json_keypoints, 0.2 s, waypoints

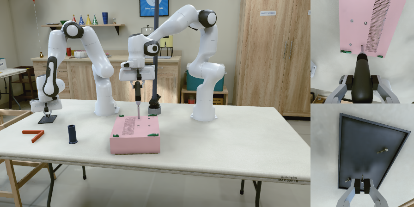R 227 -724 29, 0 0 -100, 51 -86 0, 7. L 390 -25 294, 3 1 -100, 34 -94 0, 32. Camera 1748 316 617, -94 -17 -29, -17 99 -1
{"right": {"points": [226.9, -723.8, 148.9, 219.8, -712.1, 29.0, 233.5, -735.0, 28.9]}, "left": {"points": [386.8, -26.9, 414.1, 398.7, -49.8, 294.0, 380.8, -0.7, 294.2]}}

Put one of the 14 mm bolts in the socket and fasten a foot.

{"right": {"points": [226.8, -723.7, 139.9, 219.4, -711.4, 20.0, 234.0, -735.7, 19.9]}, "left": {"points": [392.0, -27.2, 437.1, 398.3, -35.0, 317.0, 391.3, -15.9, 317.2]}}
